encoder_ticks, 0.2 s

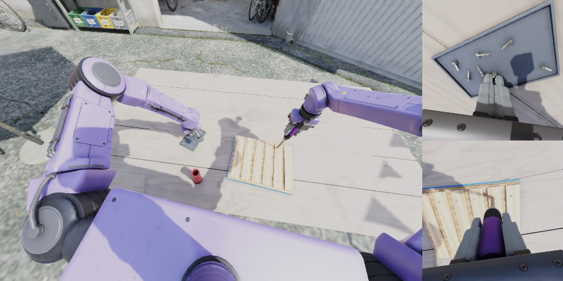R joints 123 38 37 93 98 72 11, 543 -258 935, 0 0 -100, 7 -100 0, 31. L joints 108 23 29 96 -84 -47 125, 530 229 780, 22 18 -96, -62 78 0, 4. Torso joints 766. Base. Camera 116 14 1466, 49 11 -86, 22 -97 0
3452,2478,2470,3102,3167,2865,2173,31,3279,2305,2375,3140,1096,1515,3468,4,766,0,0,2048

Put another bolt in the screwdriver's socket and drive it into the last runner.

3453,2477,2469,3103,3166,2866,2174,21,3261,2334,2401,3110,1177,1511,3364,7,766,0,0,2048
